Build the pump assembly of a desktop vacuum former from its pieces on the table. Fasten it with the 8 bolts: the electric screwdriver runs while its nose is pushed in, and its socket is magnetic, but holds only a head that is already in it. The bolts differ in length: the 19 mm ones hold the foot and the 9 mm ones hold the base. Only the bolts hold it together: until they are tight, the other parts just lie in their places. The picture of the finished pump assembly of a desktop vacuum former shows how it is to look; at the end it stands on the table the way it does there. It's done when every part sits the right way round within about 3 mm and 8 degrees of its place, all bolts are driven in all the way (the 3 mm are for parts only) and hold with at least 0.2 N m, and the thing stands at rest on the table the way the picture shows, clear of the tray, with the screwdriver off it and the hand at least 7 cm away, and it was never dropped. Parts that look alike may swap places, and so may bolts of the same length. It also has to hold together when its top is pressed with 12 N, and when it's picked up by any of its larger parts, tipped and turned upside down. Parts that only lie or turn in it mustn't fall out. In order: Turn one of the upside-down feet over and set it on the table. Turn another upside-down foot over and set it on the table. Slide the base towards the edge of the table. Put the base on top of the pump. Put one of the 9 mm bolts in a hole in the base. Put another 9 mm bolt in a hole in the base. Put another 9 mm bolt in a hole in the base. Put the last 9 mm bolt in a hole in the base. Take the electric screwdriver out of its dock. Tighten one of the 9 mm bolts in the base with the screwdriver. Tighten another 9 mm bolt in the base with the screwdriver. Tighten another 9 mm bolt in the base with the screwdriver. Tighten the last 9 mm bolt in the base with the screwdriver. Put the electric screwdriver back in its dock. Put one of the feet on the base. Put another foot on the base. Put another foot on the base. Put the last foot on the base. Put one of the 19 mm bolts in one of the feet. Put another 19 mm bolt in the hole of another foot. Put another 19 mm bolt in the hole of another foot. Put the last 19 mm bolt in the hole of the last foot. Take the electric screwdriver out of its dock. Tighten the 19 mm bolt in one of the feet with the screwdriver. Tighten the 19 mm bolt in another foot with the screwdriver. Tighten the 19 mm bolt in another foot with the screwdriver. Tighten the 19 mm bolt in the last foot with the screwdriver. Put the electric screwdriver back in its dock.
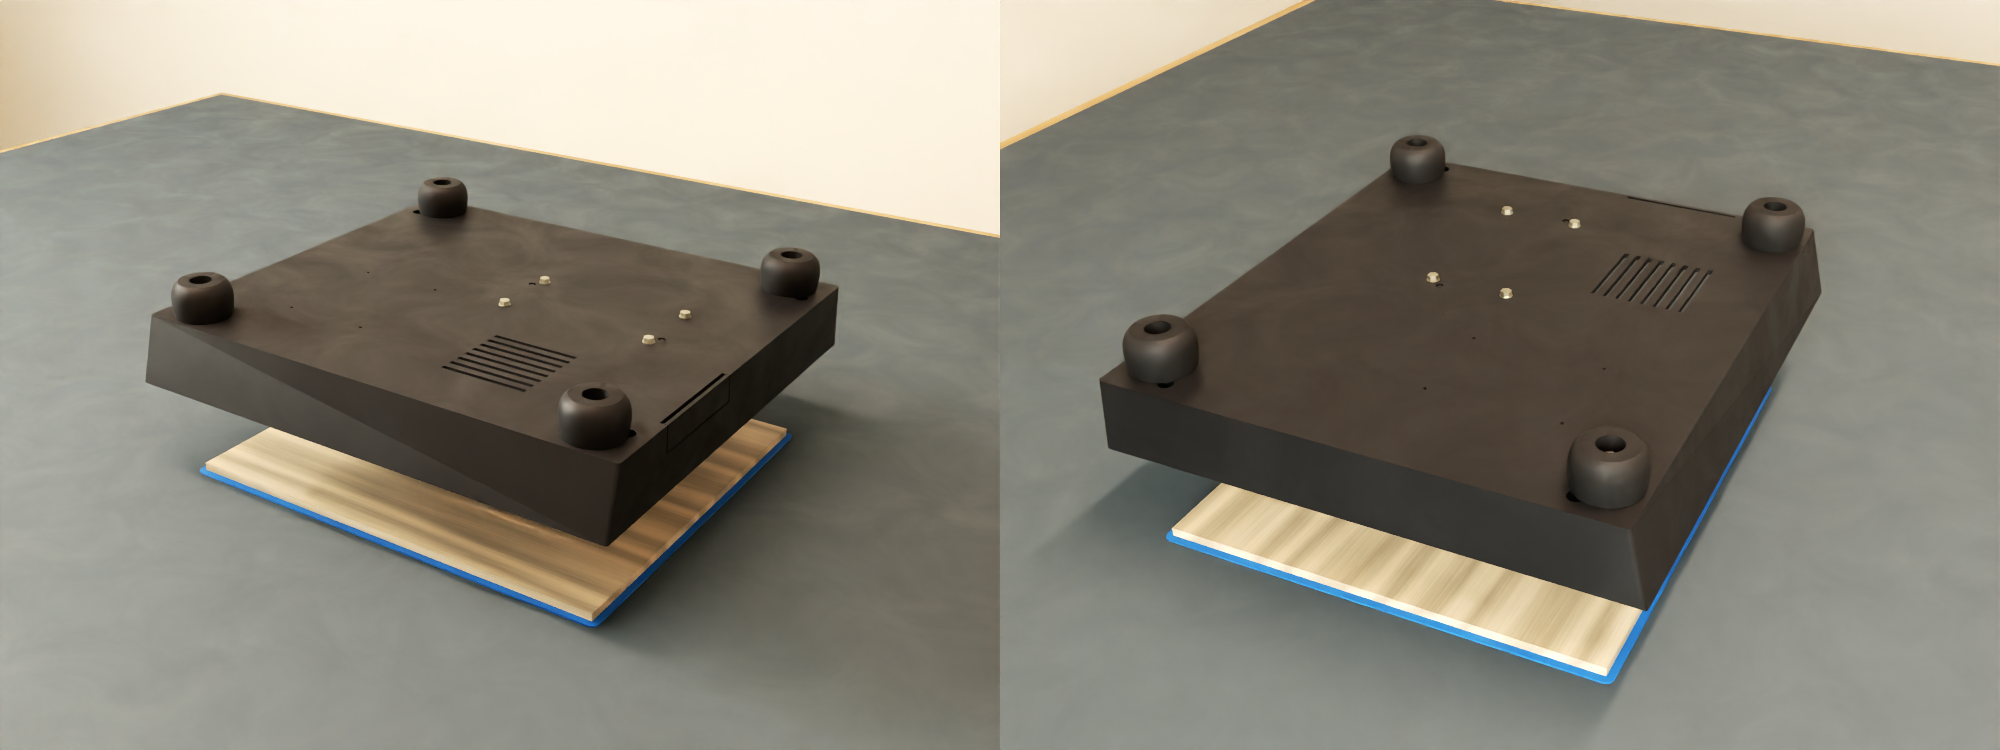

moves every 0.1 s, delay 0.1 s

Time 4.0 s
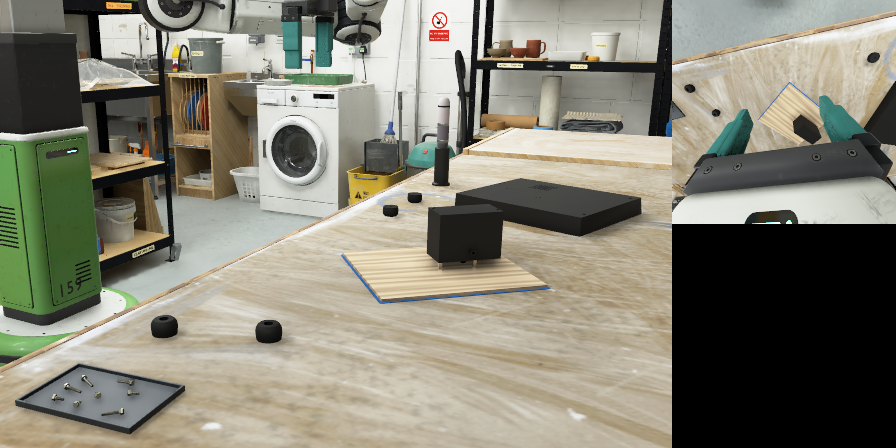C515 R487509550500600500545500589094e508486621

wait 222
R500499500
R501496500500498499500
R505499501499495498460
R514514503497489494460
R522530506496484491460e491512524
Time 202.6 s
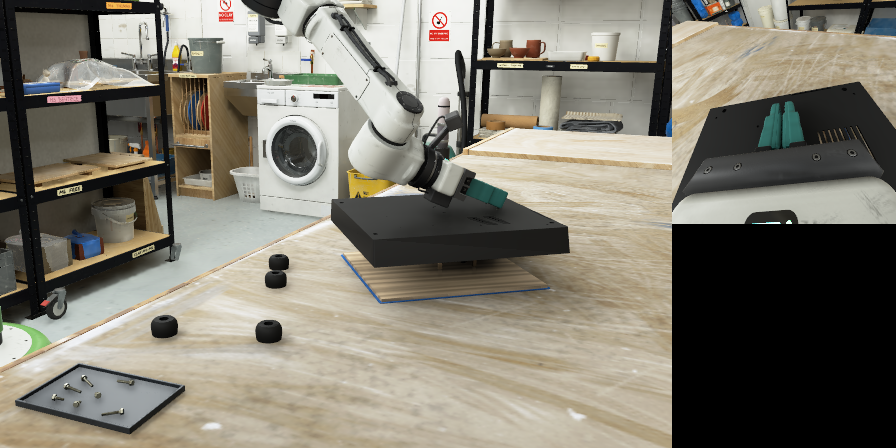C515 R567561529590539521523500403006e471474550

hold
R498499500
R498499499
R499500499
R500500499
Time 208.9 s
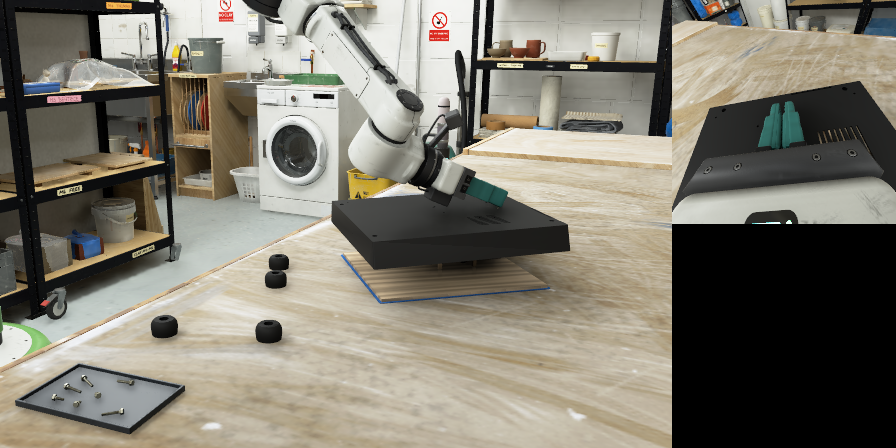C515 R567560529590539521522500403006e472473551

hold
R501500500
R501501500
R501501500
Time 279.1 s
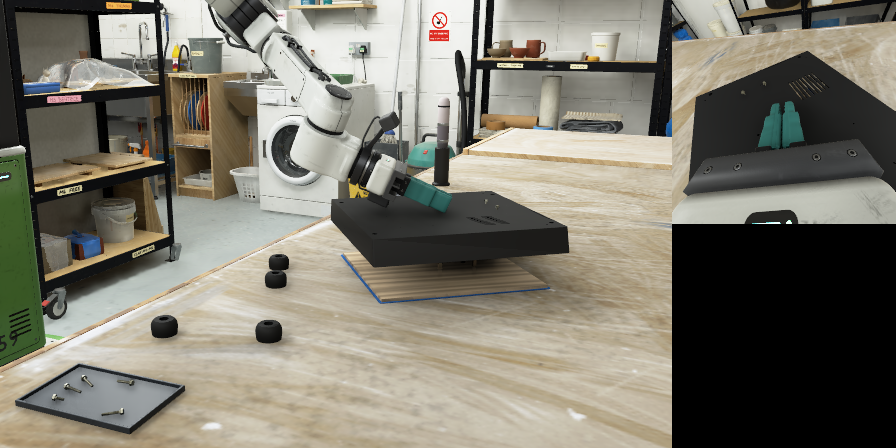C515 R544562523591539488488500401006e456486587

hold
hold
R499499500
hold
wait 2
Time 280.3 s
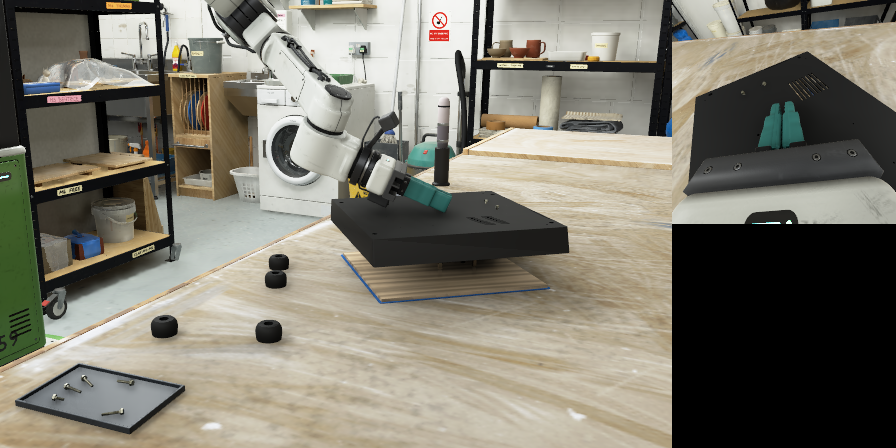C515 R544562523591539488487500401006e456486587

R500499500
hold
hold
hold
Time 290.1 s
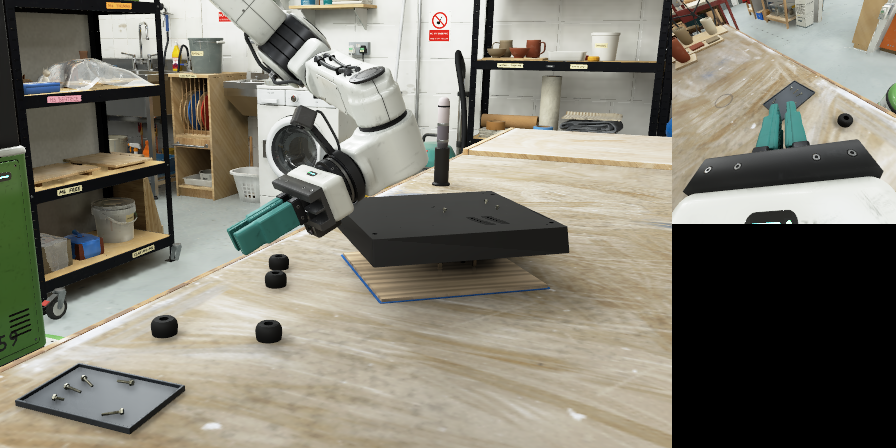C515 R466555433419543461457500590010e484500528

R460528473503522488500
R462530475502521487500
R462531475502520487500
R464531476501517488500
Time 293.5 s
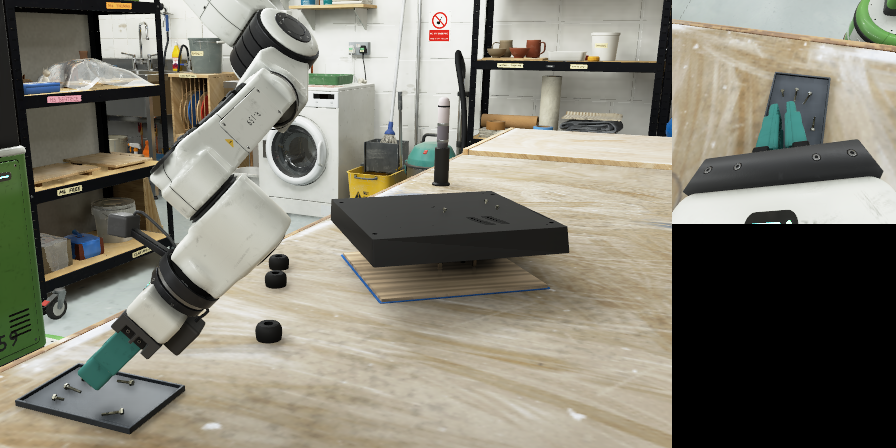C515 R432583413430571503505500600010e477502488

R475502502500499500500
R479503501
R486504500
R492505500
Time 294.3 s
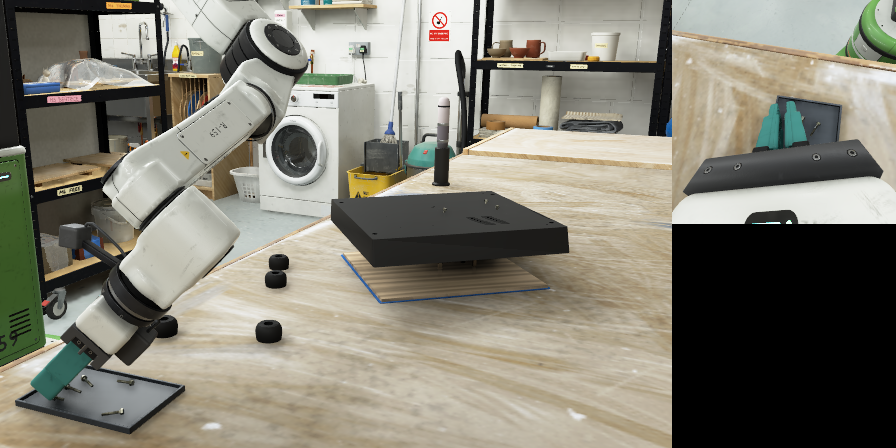C515 R422586414429571503504500600010e474505488

R500504500
hold
hold
R500500500500500500490
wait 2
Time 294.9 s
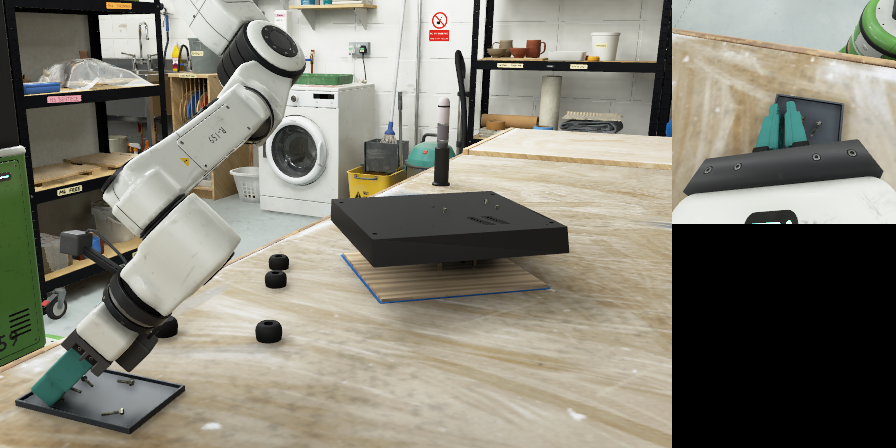C515 R422588414429571503504500600010e473506487

hold
hold
hold
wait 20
R501497500
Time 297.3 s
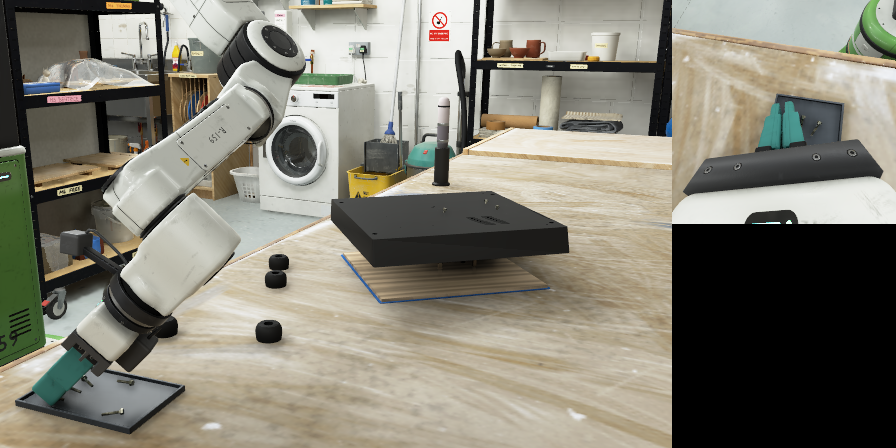C515 R422588414429571503504500600006e473506487

R502492500
R508492499
R516495498
R521498497
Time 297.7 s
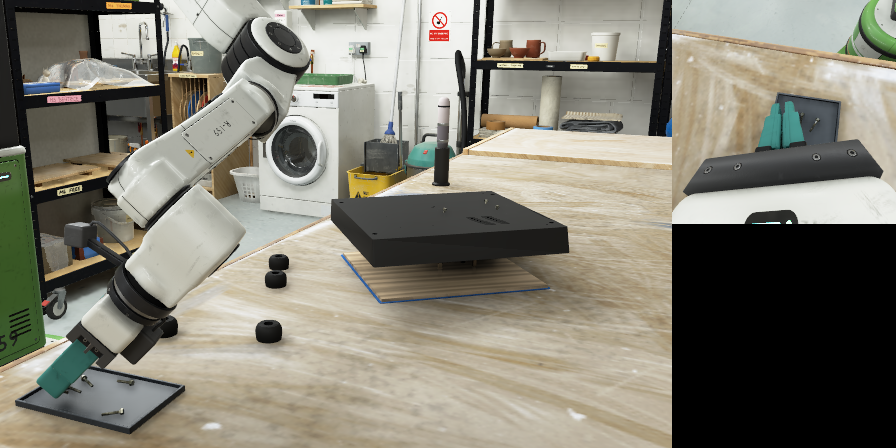C515 R425585413429571503504500600006e475504488

R521499497
R517502497
R513505498
R508506498
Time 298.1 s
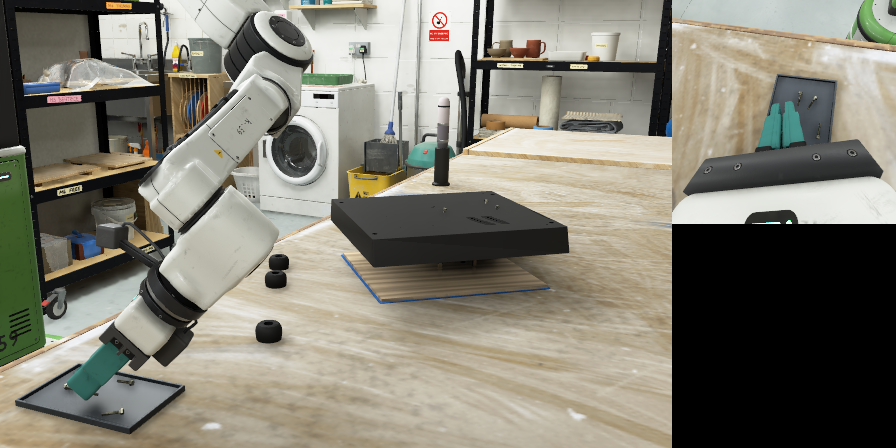C515 R432586412429571503504500600006e476503486

R503505499500500500514
R500503500500500500506
hold
hold
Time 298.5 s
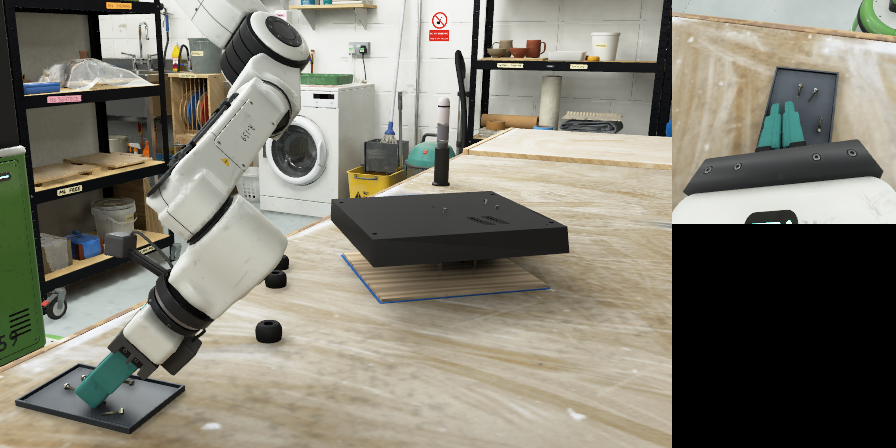C515 R434588412429571503504500600006e475503485

hold
hold
R500500500500500499508
R499498500500500495500
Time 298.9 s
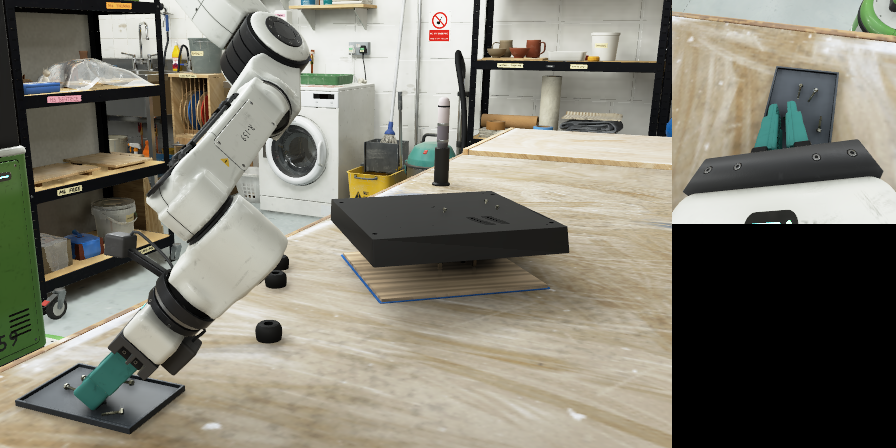C515 R433588412430571503504500600012e475503485

R499496500500500490500
R499497500499500483500e511494507
R499500500499500476500
R499501500499500473500
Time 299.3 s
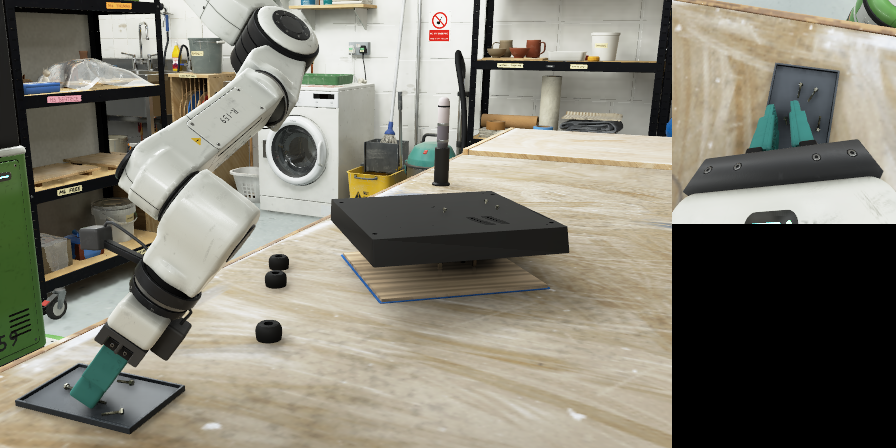C515 R433587412444583503504499600020e478501487

R499501500499500472500
R499502501498500472500e498496488
R500502500498500472500
R500501500499500475500
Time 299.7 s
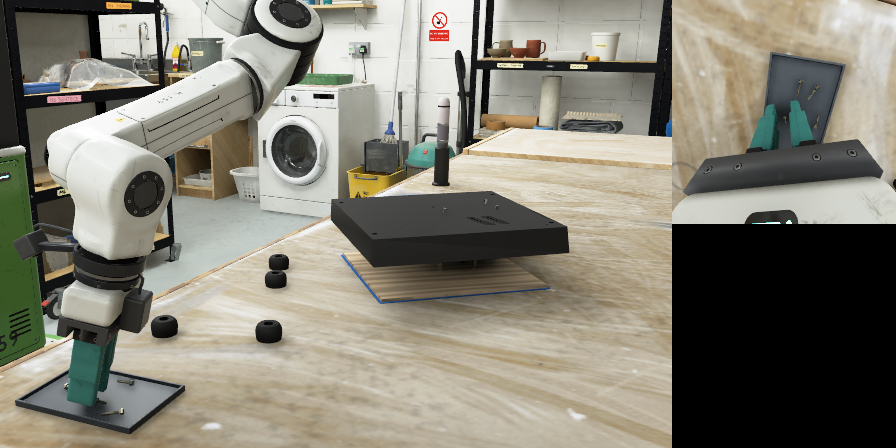C515 R433588412481598501504500600020e480497483

R500500499499500480500
R500500500499500488500
hold
hold
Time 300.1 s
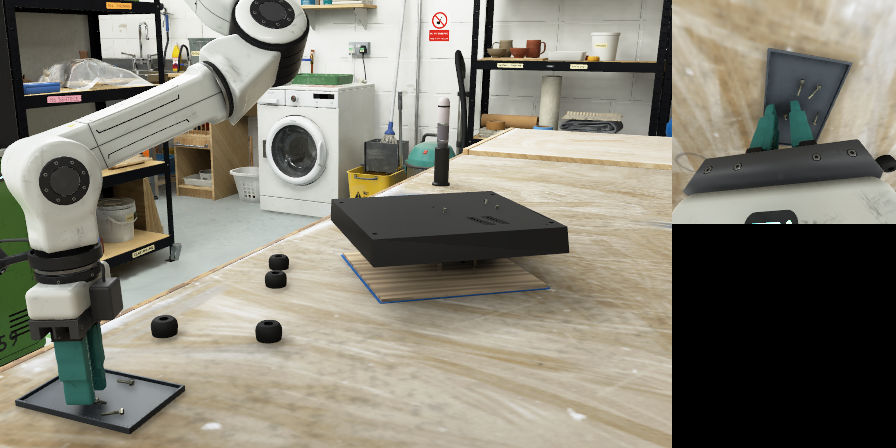C515 R433588412505600500504500600020e476497477

R500500500
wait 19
R500501500500500499490
R500503500500501499500
R499505501500502500500
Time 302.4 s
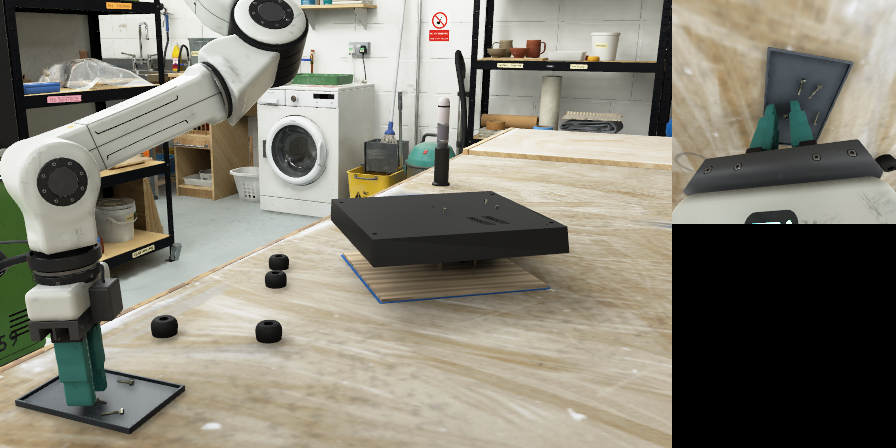C515 R433588412506600500504500600020e476497477

R499506501500502500500
R499505500500502500500
hold
R500502500500501500490
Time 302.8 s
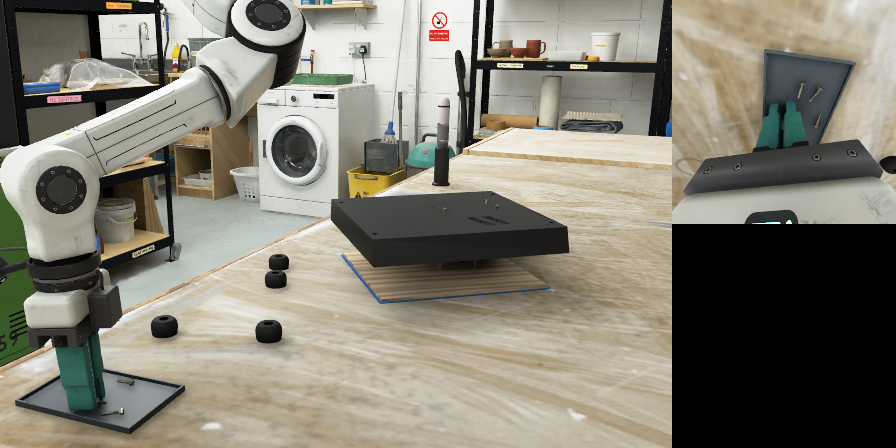C515 R433590412506600500507500600010e475498476

hold
R500502501500500500500
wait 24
R500498501
R501491502
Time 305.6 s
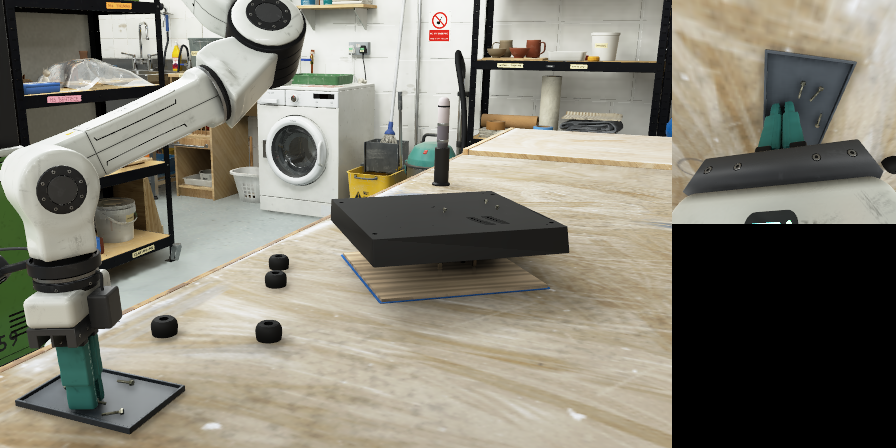C515 R433590412506600500507500600006e476497476

R506484508500496504500
R513481520500489510500
R521481531500484514500e527499555
R525482537499481516500
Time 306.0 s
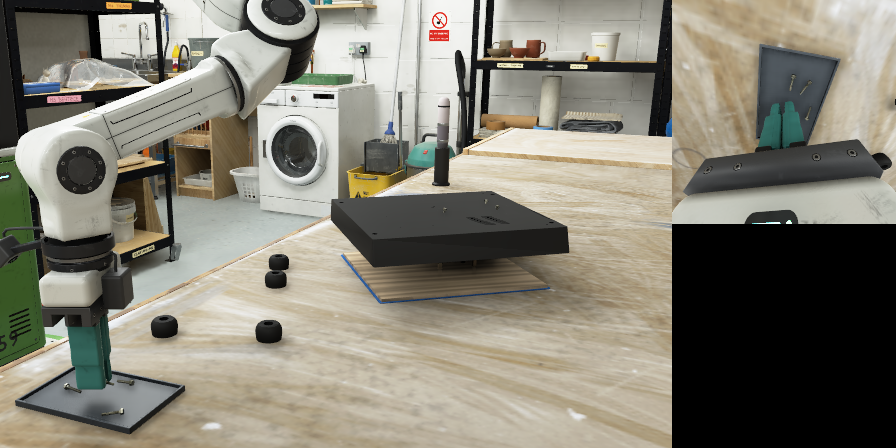C515 R437584418497600499497500600006e484496489

R527483540498479516500
R530483542497479515500
R531483542496479515500
R533482541495479514500
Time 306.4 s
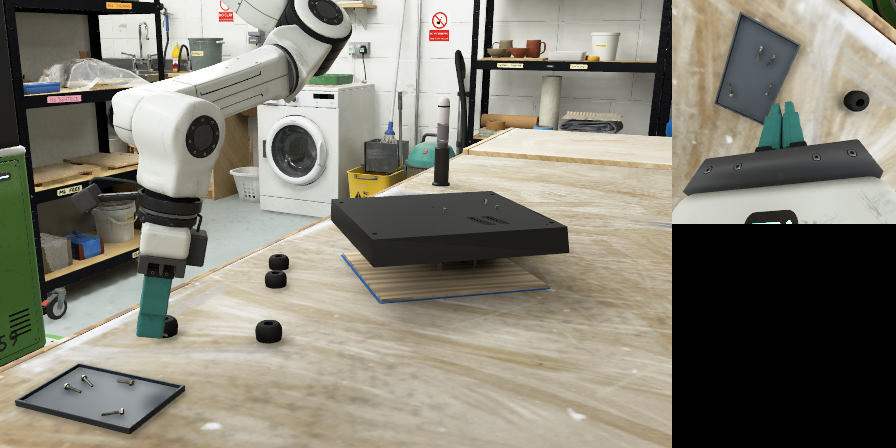C515 R449576435476597491468501595006e491493521

R534483540494479513500e494489576
R534484540493479513500
R534485541493479512500
R535485541492479510500e476485566
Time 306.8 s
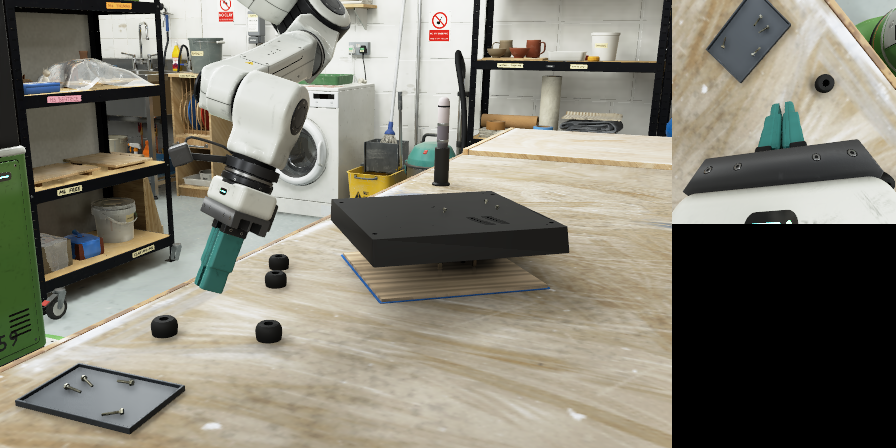C515 R463569452463589472440500580006e486488553

R534485541491479510500
R535484542490478509500
R537485542490478508500e464486550
R537487541490478506500
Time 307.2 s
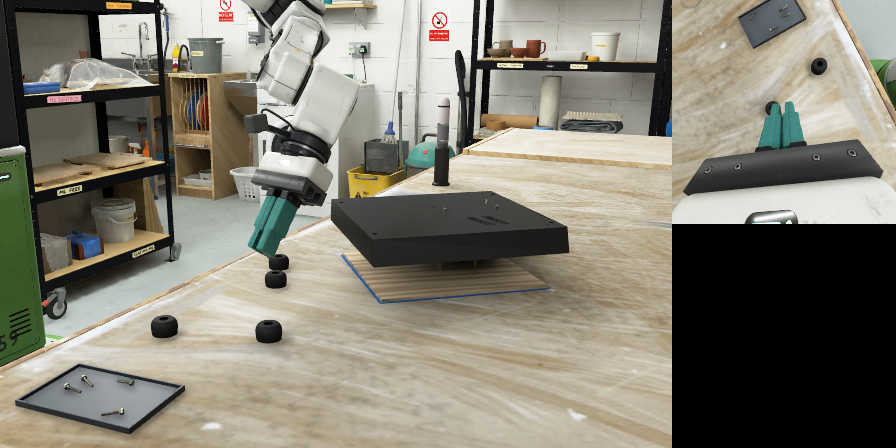C515 R476563467464580452421500561006e477483572

R538488541490478505500
R538487542490478505500e458498531
R538487542490477504500
R538488541490477502500
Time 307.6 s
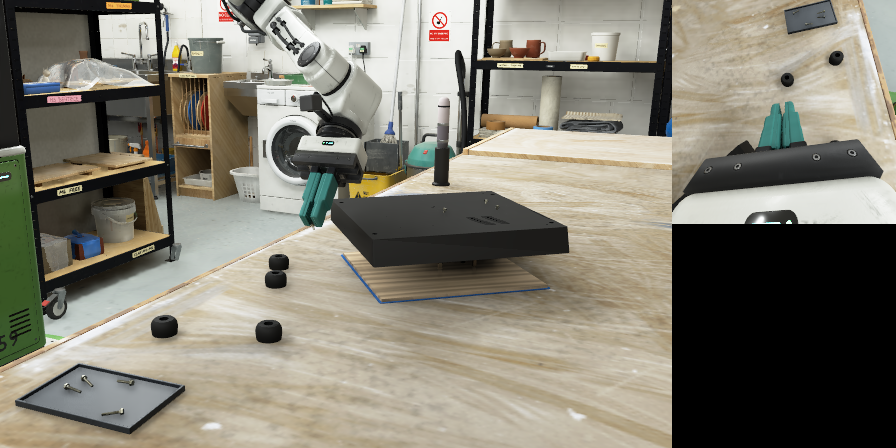C515 R493557487479567429404500528006e455480590

R539490541490477501500
R540491540490477501500e462514508
R540492540491476500500
R540492540491476499500
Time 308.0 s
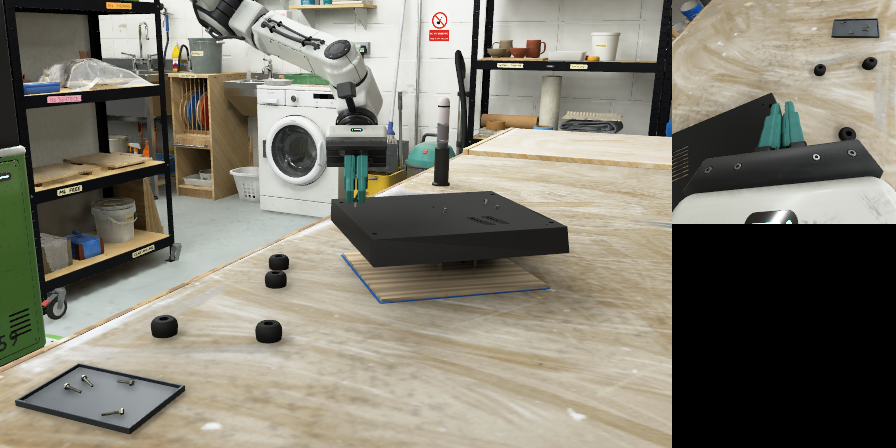C515 R510553504504556417400499494006e439485595

R541493540492476498500
R541494539493475497500
R542496538494475497500
R542498538494475497500
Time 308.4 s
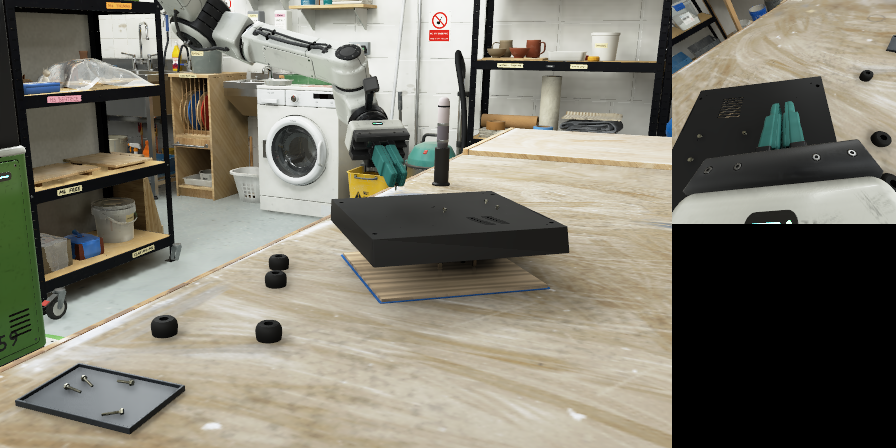C515 R527550521536545418408500460006e431490594

R541504534495477497500
R538509530497480498500
R529513520499487499500
R516515510
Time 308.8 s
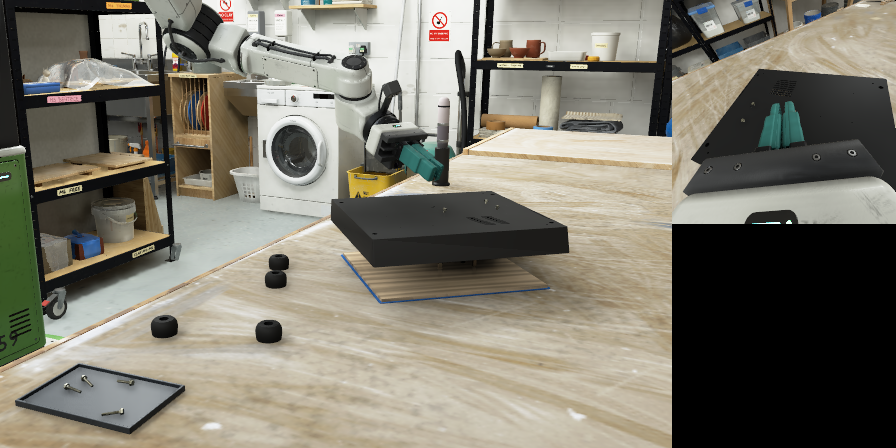C515 R544552535560539431425499434006e431495590

R505512502501498500500
R501506500
hold
hold
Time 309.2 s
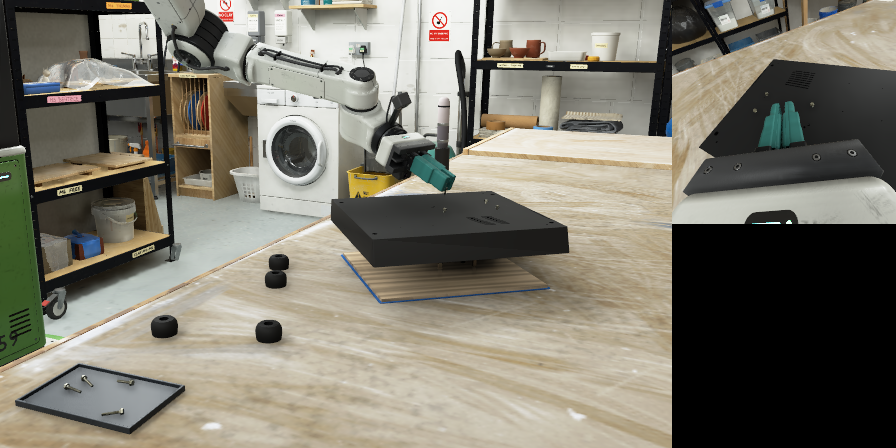C515 R546556537563539433427500432006e432497588

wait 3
R499500500
R495501497
R491503492
R489505491
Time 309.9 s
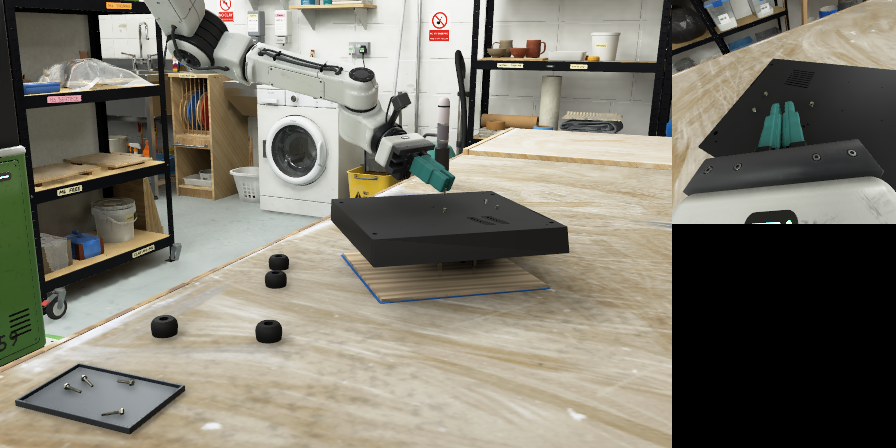C515 R545557536563540433427500432006e432497588

R489508492
R493508494
R497507498
R500504500500501500500
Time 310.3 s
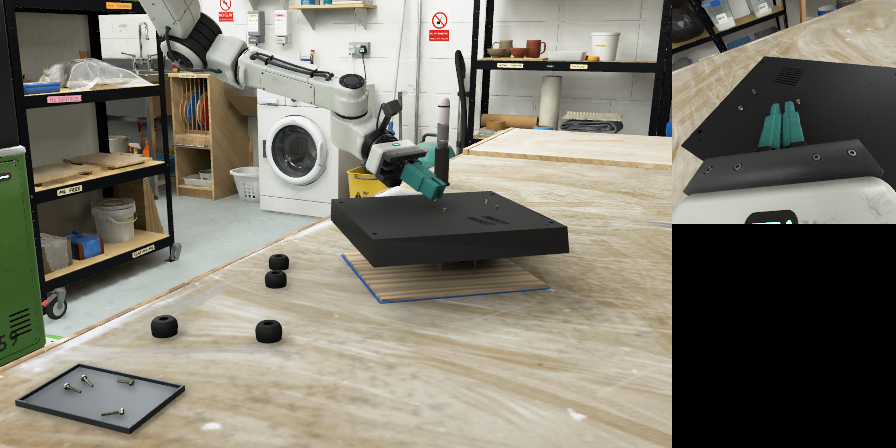C515 R541560533563539433427500432006e429498588

R500502500
R500501500
R499501501
R498502501
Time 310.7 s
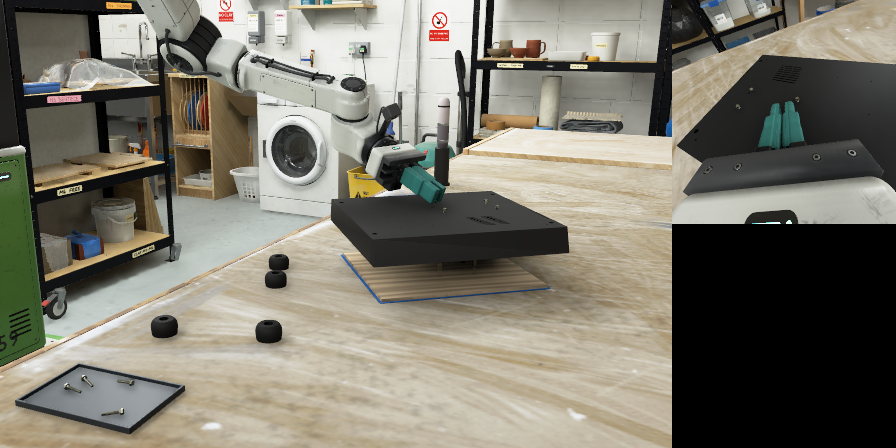C515 R541561533562539432426500432006e429499587

R498502500
R499502499e498503498
R500502498
R501502499
